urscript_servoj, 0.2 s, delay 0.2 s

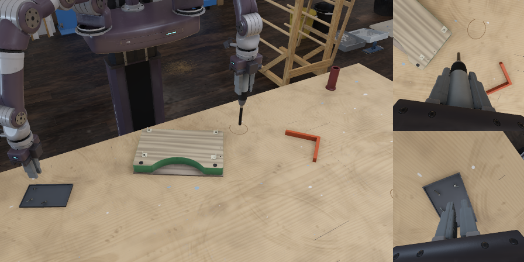R joints 48 67 15 75 1 23 -102, 360 -517 85, 0 1 -100, -80 60 1, 12. L joints 0 41 8 102 0 29 0, 472 188 253, 0 0 -100, 0 100 0, 32. Torso joints 835. Base. Camera 1332 -429 899, -70 36 -62, 46 89 -1
servoj([0.8311, 1.1742, 0.2677, 1.3054, 0.0130, 0.4033, -1.7726]) # right
rq_move(222) # right
servoj([0.0028, 0.7139, 0.1414, 1.7755, 0.0026, 0.5086, -0.0068]) # left
rq_move(169) # left
set_torso([0.835])
set_base([0.000, 0.000, 0.0000])

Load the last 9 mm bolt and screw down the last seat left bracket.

servoj([0.8556, 1.2241, 0.2839, 1.2627, 0.0012, 0.3682, -2.4323]) # right
servoj([0.0029, 0.7120, 0.1407, 1.7764, 0.0028, 0.5099, -0.0069]) # left
rq_move(195) # left
